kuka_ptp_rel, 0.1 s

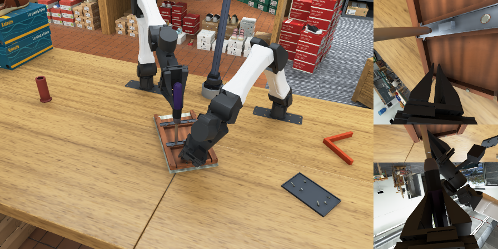R joints 39 -2 115 2 90 -1, 421 -11 185, 71 57 -43, -63 78 -1, 27. L joints 21 38 84 32 63 39, 479 31 33, 22 -57 -80, -13 79 -60, 9. Camera 1211 289 725, -77 -26 -59, -34 94 3

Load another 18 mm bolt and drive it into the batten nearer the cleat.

R: PTP_REL {A1 0.00, A2 0.00, A3 0.13, A4 -0.15, A5 0.02, A6 0.02}
R: GRIP(16.8)
L: GRIP(9.0)
